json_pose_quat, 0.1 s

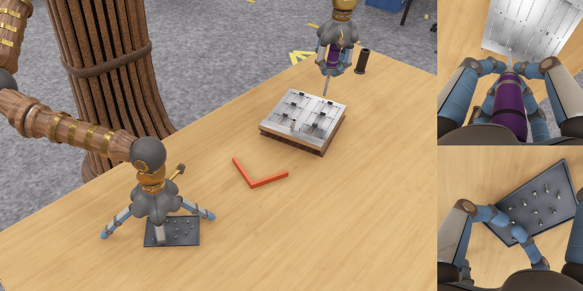R 716 -357 766, 0 0 -100, 86 -51 0, 12, tips 0 -16 162, 143 0 160, 0 16 163, -145 0 158. L 708 397 951, 3 -3 -100, -15 -99 2, 22, tips 0 21 177, 22 0 178, 0 -20 177, -19 0 178. Base. Camera 1260 -660 1630, -53 51 -68, 69 72 0
{"right": {"position": [0.716, -0.357, 0.766], "rotation": [0.000, 0.870, 0.493, -0.003], "gripper": 0.012, "thumb": [0.000, -0.016, 0.162], "index": [0.143, 0.000, 0.160], "middle": [0.000, 0.016, 0.163], "ring": [-0.145, 0.000, 0.158]}, "left": {"position": [0.708, 0.397, 0.951], "rotation": [0.012, 0.997, -0.077, 0.015], "gripper": 0.022, "thumb": [0.000, 0.021, 0.177], "index": [0.022, 0.000, 0.178], "middle": [0.000, -0.020, 0.177], "ring": [-0.019, 0.000, 0.178]}, "base": [0.000, 0.000, 0.000]}

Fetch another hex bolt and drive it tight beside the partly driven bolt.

{"right": {"position": [0.715, -0.357, 0.763], "rotation": [0.001, 0.870, 0.494, -0.002], "gripper": 0.013, "thumb": [0.000, -0.016, 0.163], "index": [0.146, 0.000, 0.157], "ring": [-0.146, 0.000, 0.158]}, "left": {"position": [0.707, 0.397, 0.952], "gripper": 0.007, "thumb": [0.002, 0.004, 0.168], "index": [-0.009, -0.001, 0.158], "middle": [0.000, 0.007, 0.160], "ring": [0.010, -0.002, 0.159]}}
